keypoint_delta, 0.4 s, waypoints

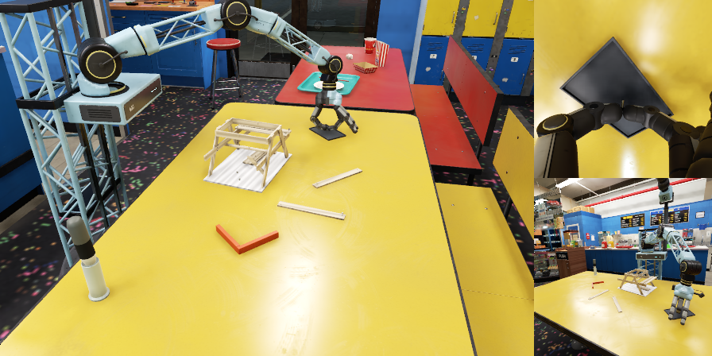R 260 713 1688, 0 99 -17, 97 -4 -23, 0, tips 0 -13 158, 30 121 160, 0 10 160, -30 120 160. Base. Camera 729, 0 49 87, 100 1 0

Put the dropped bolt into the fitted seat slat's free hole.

R500486500t500501499i500498502m500499500r500499501 B500500500
